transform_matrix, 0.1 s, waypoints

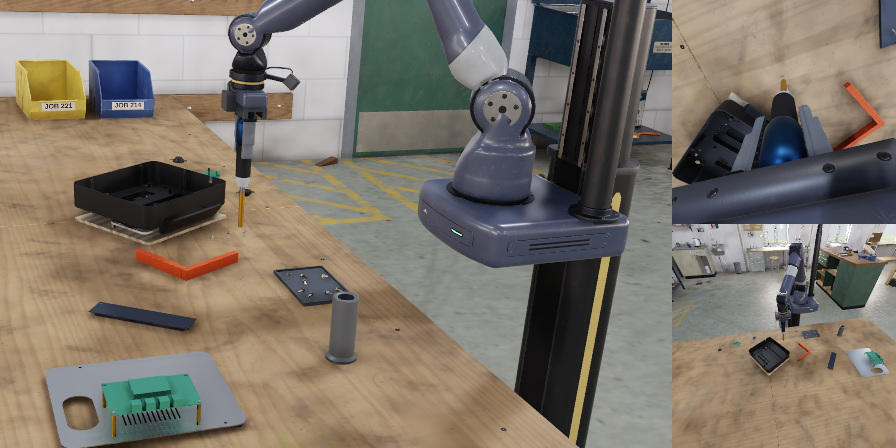R 462 -252 179, 1 0 -100, 0 100 0, 34. Base. Camera 1024 1420 664, -39 -86 -33, -92 39 8
matrix: -1.000 0.003 0.014 0.462 0.003 1.000 0.002 -0.252 -0.014 0.002 -1.000 0.179; gripper: 0.034
base: 0.000 0.000 0.000

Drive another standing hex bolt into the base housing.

matrix: -1.000 0.003 0.014 0.462 0.003 1.000 0.001 -0.251 -0.014 0.001 -1.000 0.181; gripper: 0.000
base: 0.000 0.000 0.001
